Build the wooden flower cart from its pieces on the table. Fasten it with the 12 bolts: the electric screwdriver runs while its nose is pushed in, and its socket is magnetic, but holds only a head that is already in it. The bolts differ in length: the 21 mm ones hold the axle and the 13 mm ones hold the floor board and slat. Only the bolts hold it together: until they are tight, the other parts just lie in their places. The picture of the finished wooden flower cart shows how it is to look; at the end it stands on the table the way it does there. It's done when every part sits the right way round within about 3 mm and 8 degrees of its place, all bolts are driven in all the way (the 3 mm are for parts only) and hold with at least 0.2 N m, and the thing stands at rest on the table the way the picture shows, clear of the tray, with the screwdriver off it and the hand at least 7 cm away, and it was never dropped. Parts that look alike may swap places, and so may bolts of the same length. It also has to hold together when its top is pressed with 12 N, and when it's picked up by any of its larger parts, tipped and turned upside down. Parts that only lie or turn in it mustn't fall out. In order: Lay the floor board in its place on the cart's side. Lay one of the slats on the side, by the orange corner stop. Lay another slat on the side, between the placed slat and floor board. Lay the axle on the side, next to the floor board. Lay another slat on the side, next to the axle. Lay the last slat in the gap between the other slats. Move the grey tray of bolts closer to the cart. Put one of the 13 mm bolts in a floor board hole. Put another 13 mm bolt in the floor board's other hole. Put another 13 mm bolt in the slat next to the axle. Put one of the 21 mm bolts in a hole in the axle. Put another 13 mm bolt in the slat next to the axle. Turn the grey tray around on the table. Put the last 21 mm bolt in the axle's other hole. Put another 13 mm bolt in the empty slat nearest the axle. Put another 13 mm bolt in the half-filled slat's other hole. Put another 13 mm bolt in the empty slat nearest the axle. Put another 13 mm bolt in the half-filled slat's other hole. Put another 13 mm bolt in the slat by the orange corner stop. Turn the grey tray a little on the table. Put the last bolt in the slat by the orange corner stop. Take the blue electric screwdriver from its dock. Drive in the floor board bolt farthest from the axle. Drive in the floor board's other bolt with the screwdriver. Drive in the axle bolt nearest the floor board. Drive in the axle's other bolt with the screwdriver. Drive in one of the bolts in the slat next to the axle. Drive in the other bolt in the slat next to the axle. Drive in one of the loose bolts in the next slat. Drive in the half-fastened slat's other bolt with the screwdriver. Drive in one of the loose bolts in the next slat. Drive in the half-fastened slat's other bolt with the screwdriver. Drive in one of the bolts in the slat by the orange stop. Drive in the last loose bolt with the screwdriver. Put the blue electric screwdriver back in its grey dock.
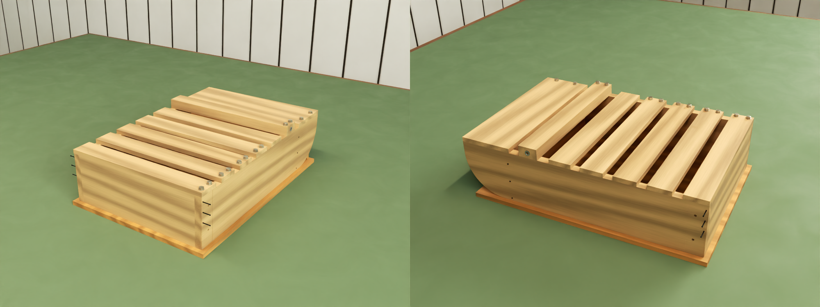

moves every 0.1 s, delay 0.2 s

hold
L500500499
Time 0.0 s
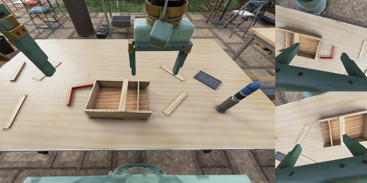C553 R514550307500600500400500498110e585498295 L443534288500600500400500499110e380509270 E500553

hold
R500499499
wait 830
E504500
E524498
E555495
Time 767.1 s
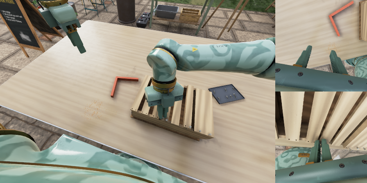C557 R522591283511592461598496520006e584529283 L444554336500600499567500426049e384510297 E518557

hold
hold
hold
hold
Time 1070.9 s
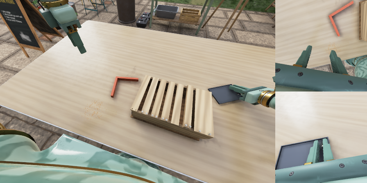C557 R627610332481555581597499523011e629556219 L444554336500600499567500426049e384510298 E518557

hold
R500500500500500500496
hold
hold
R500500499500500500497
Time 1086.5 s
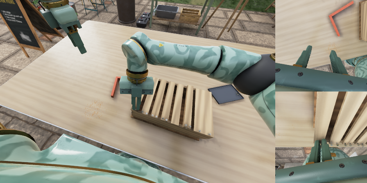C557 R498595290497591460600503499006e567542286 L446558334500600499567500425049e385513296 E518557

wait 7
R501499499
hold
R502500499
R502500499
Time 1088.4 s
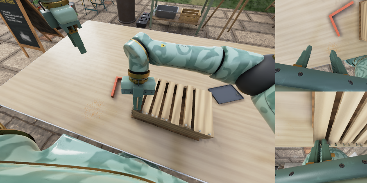C557 R499595290497591460600503499006e569542286 L446558334500600499567500425049e385513296 E518557

hold
hold
hold
hold
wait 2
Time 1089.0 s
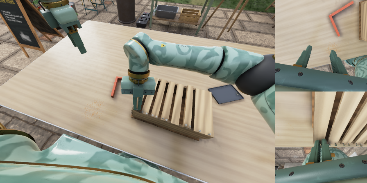C557 R499595290497591460600503499006e569542286 L446558334500600499567500425049e385513296 E518557

hold
hold
hold
hold
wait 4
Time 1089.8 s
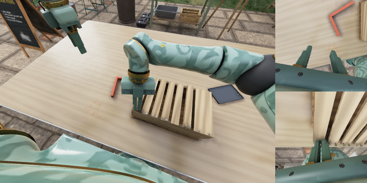C557 R499595290497591460600503499006e569542286 L446558334500600499567500425049e385513296 E518557

hold
hold
hold
hold
hold
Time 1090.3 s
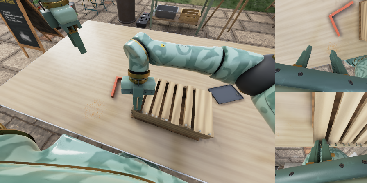C557 R499595290497591460600503499006e569542286 L446558334500600499567500425049e385513296 E518557

hold
hold
hold
hold
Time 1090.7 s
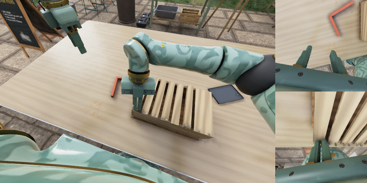C557 R499595290497591460600503499006e569542286 L446558334500600499567500425049e385513296 E518557

hold
hold
hold
hold
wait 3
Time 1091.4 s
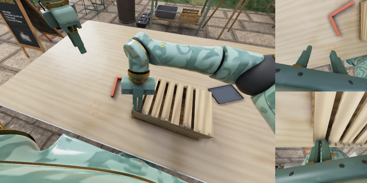C557 R499595290497591460600503499006e569542286 L446558334500600499567500425049e385513296 E518557

hold
hold
hold
hold
hold
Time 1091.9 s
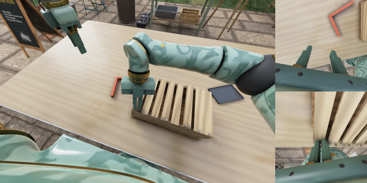C557 R499595290497591460600503499006e569542286 L446558334500600499567500425049e385513296 E518557

hold
hold
hold
hold
hold
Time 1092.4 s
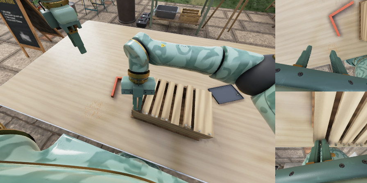C557 R499595290497591460600503499006e569542286 L446558334500600499567500425049e385513296 E518557

hold
hold
hold
hold
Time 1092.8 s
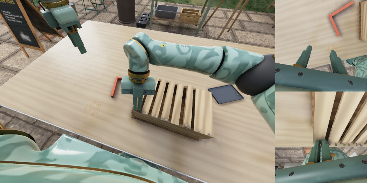C557 R499595290497591460600503499006e569542286 L446558334500600499567500425049e385513296 E518557

hold
hold
hold
hold
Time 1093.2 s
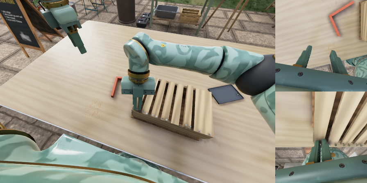C557 R499595290497591460600503499006e569542286 L446558334500600499567500425049e385513296 E518557

hold
hold
hold
hold
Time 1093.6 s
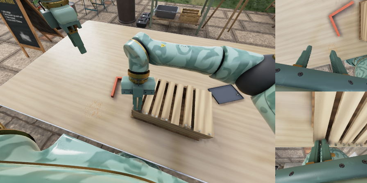C557 R499595290497591460600503499006e569542286 L446558334500600499567500425049e385513296 E518557

hold
hold
hold
hold
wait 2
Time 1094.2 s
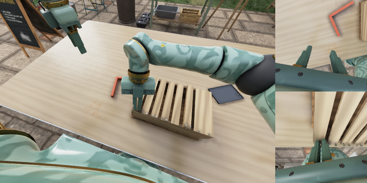C557 R499595290497591460600503499006e569542286 L446558334500600499567500425049e385513296 E518557

hold
hold
hold
hold
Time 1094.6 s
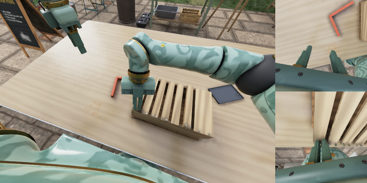C557 R499595290497591460600503499006e569542286 L446558334500600499567500425049e385513296 E518557

hold
hold
hold
hold
hold
